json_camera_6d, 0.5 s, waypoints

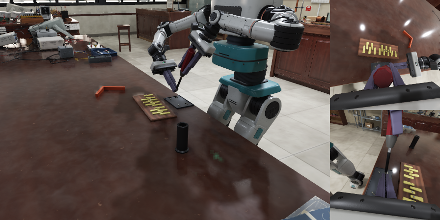R 50 -105 1272, 40 84 -36, -86 21 -47, 2. L 83 -188 1155, -51 67 54, -45 -74 50, 33. Base. Camera 489, 0 -91 -40
{"right": {"position": [0.050, -0.105, 1.272], "rotation": [0.319, -0.501, -0.805, -0.858, 0.209, -0.469], "gripper": 0.002}, "left": {"position": [0.083, -0.188, 1.155], "rotation": [-0.734, -0.008, -0.679, -0.451, -0.742, 0.496], "gripper": 0.033}, "base": [0.000, 0.000, 0.000]}

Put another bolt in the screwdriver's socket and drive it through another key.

{"right": {"position": [0.050, -0.105, 1.271], "rotation": [0.317, -0.494, -0.810, -0.860, 0.209, -0.465], "gripper": 0.000}, "left": {"position": [0.082, -0.187, 1.157], "rotation": [-0.734, -0.008, -0.679, -0.451, -0.742, 0.497], "gripper": 0.000}, "base": [0.000, 0.000, 0.000]}
